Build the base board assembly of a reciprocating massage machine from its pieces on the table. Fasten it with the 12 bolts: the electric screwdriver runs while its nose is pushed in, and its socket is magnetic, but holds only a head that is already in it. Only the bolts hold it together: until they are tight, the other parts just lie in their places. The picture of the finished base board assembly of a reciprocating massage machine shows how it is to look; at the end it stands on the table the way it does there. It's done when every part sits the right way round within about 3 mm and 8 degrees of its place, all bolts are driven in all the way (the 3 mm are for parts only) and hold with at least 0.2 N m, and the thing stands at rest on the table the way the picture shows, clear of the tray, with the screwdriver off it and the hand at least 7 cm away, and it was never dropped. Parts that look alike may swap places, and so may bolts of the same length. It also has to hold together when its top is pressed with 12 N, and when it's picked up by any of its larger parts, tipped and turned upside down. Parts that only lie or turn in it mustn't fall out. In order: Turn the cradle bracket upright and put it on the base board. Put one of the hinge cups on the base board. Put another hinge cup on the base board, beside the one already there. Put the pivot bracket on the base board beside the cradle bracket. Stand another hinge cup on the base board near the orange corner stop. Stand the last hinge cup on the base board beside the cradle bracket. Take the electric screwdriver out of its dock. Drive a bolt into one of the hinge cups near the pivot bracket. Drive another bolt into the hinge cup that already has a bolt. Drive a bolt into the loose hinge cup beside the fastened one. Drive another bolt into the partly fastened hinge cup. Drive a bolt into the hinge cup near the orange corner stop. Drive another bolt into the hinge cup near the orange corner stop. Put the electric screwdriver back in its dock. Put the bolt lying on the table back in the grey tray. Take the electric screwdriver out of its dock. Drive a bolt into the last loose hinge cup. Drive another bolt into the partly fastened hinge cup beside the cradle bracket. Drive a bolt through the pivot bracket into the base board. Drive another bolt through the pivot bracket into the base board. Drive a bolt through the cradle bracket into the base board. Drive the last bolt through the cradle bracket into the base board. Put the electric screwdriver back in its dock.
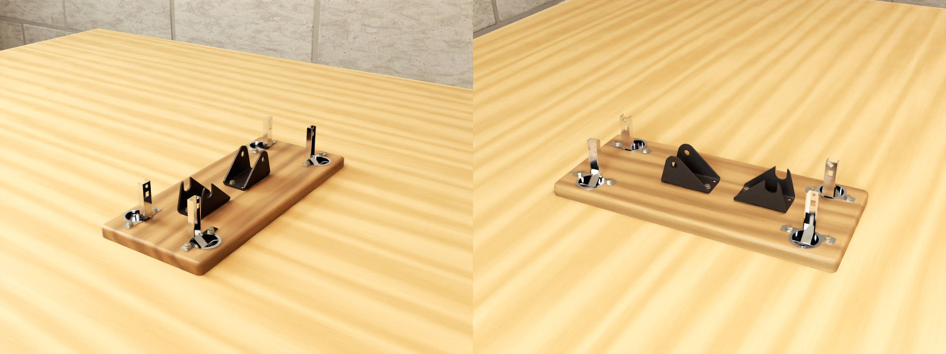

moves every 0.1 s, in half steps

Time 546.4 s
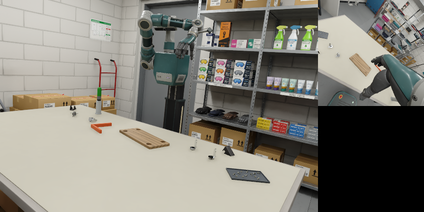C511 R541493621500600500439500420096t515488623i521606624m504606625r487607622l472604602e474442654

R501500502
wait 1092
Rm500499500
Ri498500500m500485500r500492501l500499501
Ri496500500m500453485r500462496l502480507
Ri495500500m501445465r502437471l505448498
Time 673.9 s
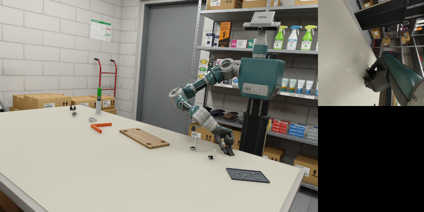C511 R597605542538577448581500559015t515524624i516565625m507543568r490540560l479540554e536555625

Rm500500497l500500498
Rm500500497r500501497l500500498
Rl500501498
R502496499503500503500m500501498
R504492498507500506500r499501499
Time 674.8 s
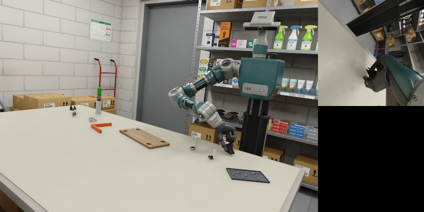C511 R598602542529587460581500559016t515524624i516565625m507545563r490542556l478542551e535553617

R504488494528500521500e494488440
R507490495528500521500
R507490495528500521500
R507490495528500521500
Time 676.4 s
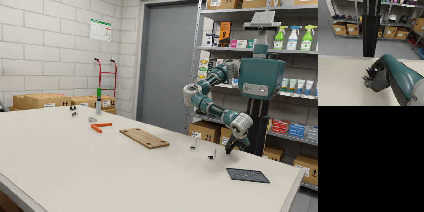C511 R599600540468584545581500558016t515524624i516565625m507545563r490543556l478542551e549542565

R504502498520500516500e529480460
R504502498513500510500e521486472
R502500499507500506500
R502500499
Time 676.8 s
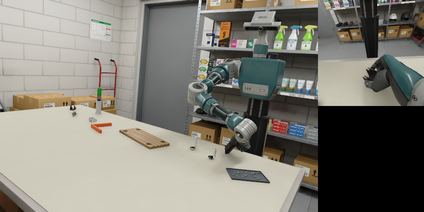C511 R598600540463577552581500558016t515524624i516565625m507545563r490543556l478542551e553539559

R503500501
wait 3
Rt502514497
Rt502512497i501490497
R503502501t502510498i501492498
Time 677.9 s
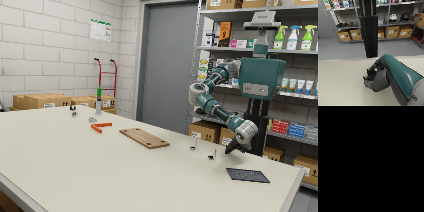C511 R600601539463577552581499558016t516523624i516565625m507545563r490543557l478542551e555540558

R508510492m500499502r500499502
R508510492t499506499i500496499m500499503l501499502
R508510494r500499502
R508510494
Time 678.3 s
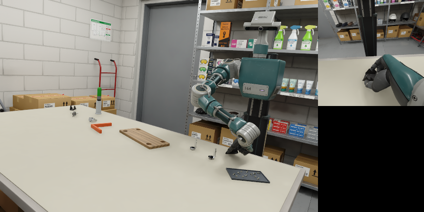C511 R601603537463577553581499558016t515524624i515565625m507544566r490542559l479541553e557541557

R508510494m500500501
R507510495t501505499m500500501l500500501
R505510496
R505508496m500500501r500500501
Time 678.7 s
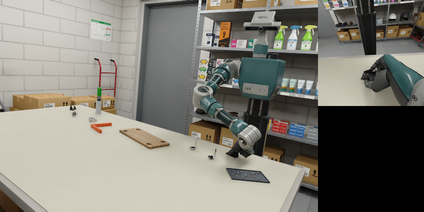C511 R602605536463577553581499558016t516524624i515566625m507544567r490541560l478541554e560542556

R503506497t500505499
hold
R502504499t498504499
hold
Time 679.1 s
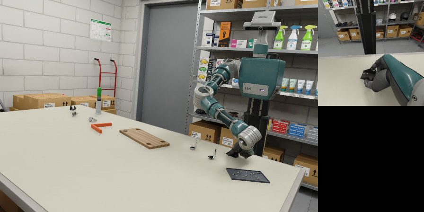C511 R602606535463577553581499558016t517524624i515566625m507544567r490541560l478541554e561542556

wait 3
Rt498504499
Rt498508499i502491498m500500501
Rt499517496i503482495
Rt500527492i504473490m500501499r500500498l500500499
Rt500528491i504472489m500500497r500501497l500500498
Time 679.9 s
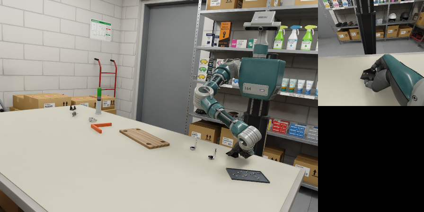C511 R602606535463577553581499558014t516525624i515564625m507544567r490542560l478541554e561542555

Rt500526492i505475491l500501498
Rt500522493i504479492m500500497r500501498l500501498
Rt499514497i500486496m500501499
R503500501497500499500t500503500i498495499m500500501r500500501l500499501
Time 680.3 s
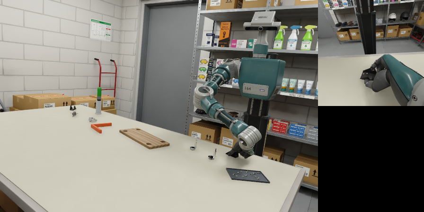C511 R602606535463577552581499558015t516525624i516565626m507544564r490543557l478542552e561542555

R503498501495500498500t500499500i499500500l500499501
R501494502488500492500t500498500i499501500
R499490503481500486500t500498499i499502499
R498484505475500482500t500498500i500502500e453484528
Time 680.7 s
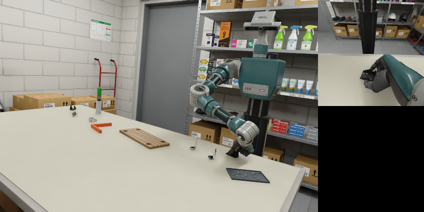C511 R602605535469585543581500559018t516522624i515567625m507544566r490542558l478541553e556541558

R498482505472500481500t500494500i500508500m500500502r500499502l500500502
R498482505472500479500i500509500m500500505r500500503l500500503
R498482505469502478500t499497500m499500506r500501503
R499484507469502478500m499500506r500500503l501498503
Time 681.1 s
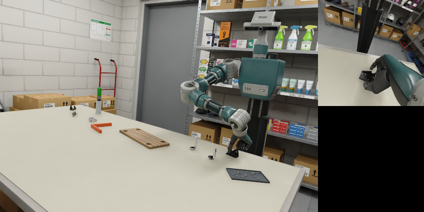C511 R602601536483596523581501558028t516517624i515576625m506544571r490543561l478541556e545539567

R499484507471500478500l501499503
R500486504472500479500r500500502l501499503
R500488504475502482500m500500501r500500502
R500490504482500488500e477496534
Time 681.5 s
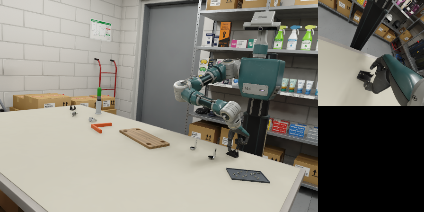C511 R602599536498600503582500558028t515517624i515576625m506543574r490542564l479539559e537539579

R501494502488500492500r500499501l500500501
hold
Rr500499501
hold
Rr500499501
hold
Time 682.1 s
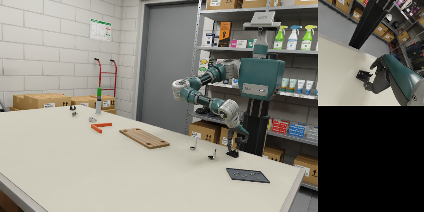C511 R602598536500600500582500558028t515517624i515576625m506543574r490540566l479539560e535538582

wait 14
R503502501500498500500
R503504501
R502510499500498500500
R502518499500496500500
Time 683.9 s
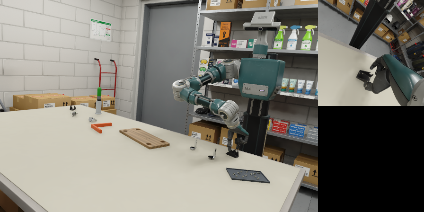C511 R602599536500600500581500559028t515517624i515576625m506543574r490540566l479539560e536539581

R503520501
R503518501
R503514501
R503510501
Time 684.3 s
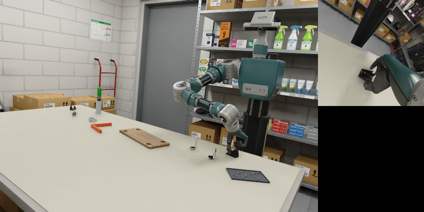C511 R602603536500600500580500560028t515517624i515576625m506543574r490540566l479539560e537541581

hold
R502502499
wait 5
Rt500502500i500499500
Rt500505500i500495500
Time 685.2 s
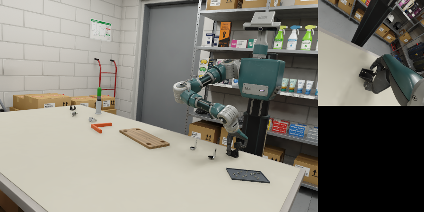C511 R602604536500600500580500560027t515517624i515576625m506543574r490540566l479539560e537541581

hold
Rt500504500i500496500
Rt500504500i500496500
Ri500496500
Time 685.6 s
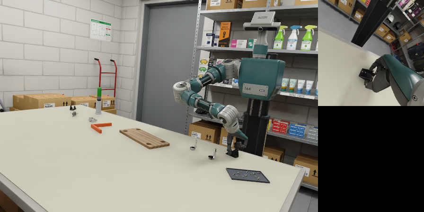C511 R602604536500600500580500560020t515522624i516571625m506543574r490540566l479539560e537541581

Rt500504500i500496500
Rt500499500i500495500
hold
Rt500501500i499500500
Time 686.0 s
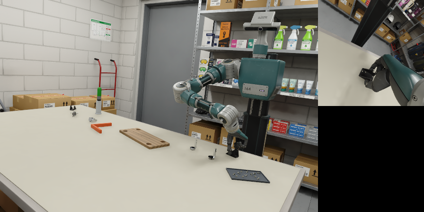C511 R602604536500600500580500560018t515523625i516567626m506543574r490540566l479539560e537541581

Rt500506499i500496499r500500499l500500499
Rt501511498i501492498m500500497r500500497l500500497
Rt500511498i501490498l501500497
Rt501511498m500500497r500500497
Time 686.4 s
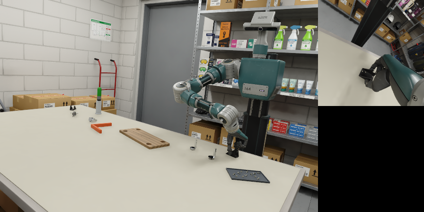C511 R602604536500600500580500560015t515525624i516566625m506544572r490540564l479539557e537541581

Rm500500497r500500497l501501498
Ri501490497m500500497l501500498
Rm500500497r500500497l500500498
Rm500500497r500500497l500500498
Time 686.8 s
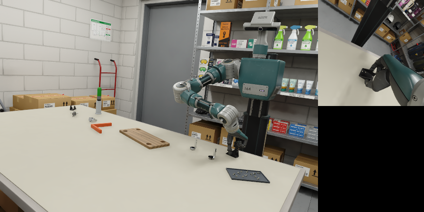C511 R602604536500600500580500560015t515525624i515566625m506544568r490540561l479540555e537541581

Rm500500497l500500498
Ri501491498m500500497r500501497l500501498
Rm500500497l500501498
Rm500501498
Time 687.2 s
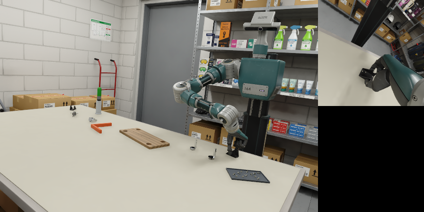C511 R602604536500600500580500560015t515525624i515566625m506544565r490541557l479540552e537541581

Rm500501498r499501499l500501499
Rm500501499
Rt500510498r499501499l500501499
Rr500502499
hold
R503492501
R503480501
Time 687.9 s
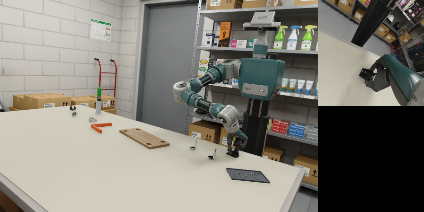C511 R602604536500600500580500560015t515525624i515567625m506545563r490543556l478542551e537541581

R502462499
R503444501
R501434502500502500500e487466499
R495434504500504500500
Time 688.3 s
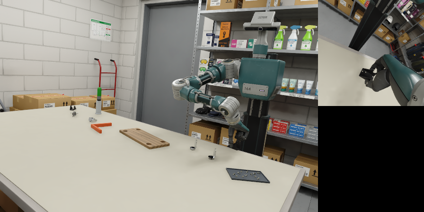C511 R602593536500600499580500559015t515525624i515567625m506545563r490543556l478542551e534536581

R482446510502514499500
R466466517502528499500
R447482523500542500500
R436494527500550500500
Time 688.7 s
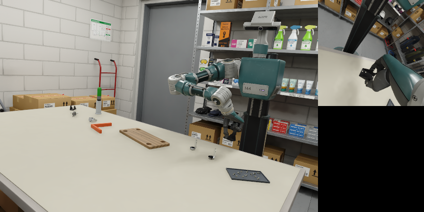C511 R594584539501600500591500542015t515525624i515567625m506545563r490543556l478542551e528532592

R432498529500552500500
R432500529501554502500e475478604
R432500529501554502500
R429500528500554500500
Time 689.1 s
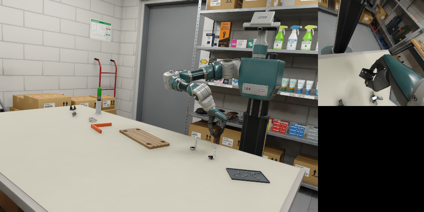C511 R578584545500600500600500503015t515525624i515567625m506545563r490543556l478542551e523527615

R429500528500554500500
R430500530498552501500
R430498530498552501500
R431498532501554502500
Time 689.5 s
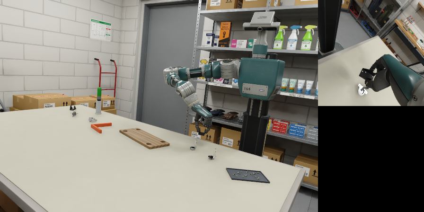C511 R562584552500600499593500463015t515525624i515567625m506545563r490543556l478542551e523522636

R431498532501554502500
R430500530500554500500t501510498
R429500528498554501500
R430500530499552503500
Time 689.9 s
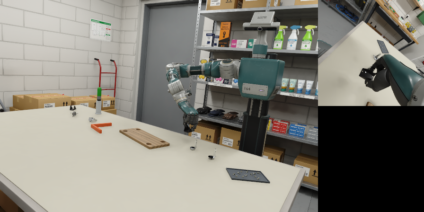C511 R546584558500600499570500429015t515525624i515567625m506545563r490543556l478542551e527515652

R430498530501552502500
R430500530500554500500
R430500530500554500500
R431498532501554502500
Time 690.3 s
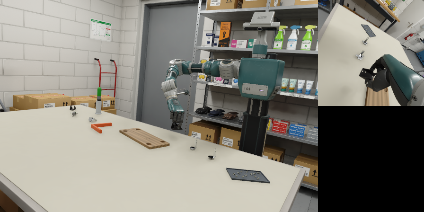C511 R530585565499600500536500407015t515526624i515567625m506545563r490543556l478542551e532509662

R433498531501554502500
R432498529499554503500
R432500529499554503500
R432500529500554500500
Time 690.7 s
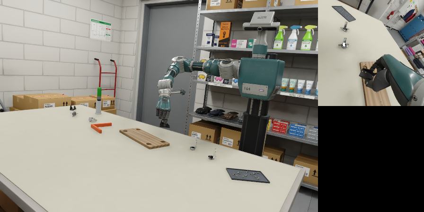C511 R514585572498600500495500400015t515526624i515567625m506545563r490543556l478542551e536505668

R432498529500552500500
R431496527501554502500
R431496527501554502500
R432498529501554502500
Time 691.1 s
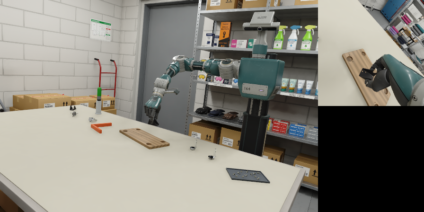C511 R498584578499600501456500410015t515526624i515567625m506545563r490543556l478542551e537503669

R434500528501554502500
R434500528501552502500
R443510524500544500500
R458524518500532500500
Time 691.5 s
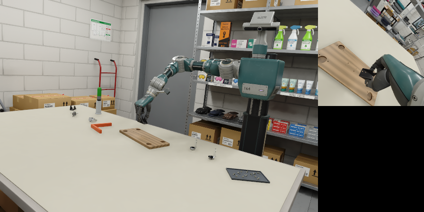C511 R483585584499600501426500432015t515526624i515567625m506545563r490543556l478542551e536504668

R474538511501518502500
R488548507501508502500
R495546504
R499532503
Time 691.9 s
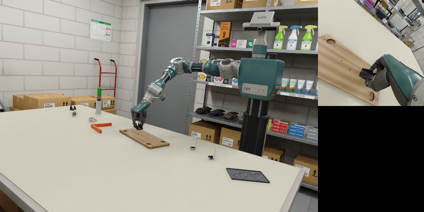C511 R479595586499600501421500439015t515526624i515567625m506545563r490543556l478542551e534508665

R503516501
hold
hold
R502498499
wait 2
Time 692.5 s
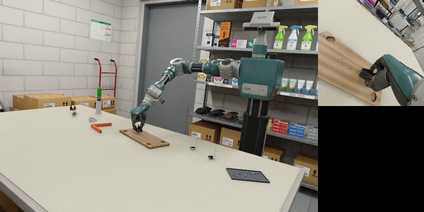C511 R479598586499600501421500439015t515526624i515567625m506545563r490543556l478542551e533509664

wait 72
Rt500510498
hold
R503500501
R502506499497500499500
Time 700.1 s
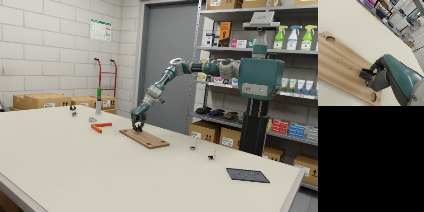C511 R478597586499600501421500439015t514526624i515567625m506545563r490543556l478542551e533509664

R499512498t501510498
R499512498
R502510499
hold
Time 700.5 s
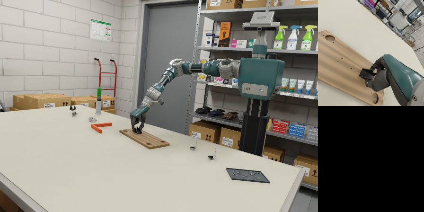C511 R478600585499600500421500439015t514526624i515567625m506545563r490543556l478542551e533510663

R502502499
hold
hold
R504502500
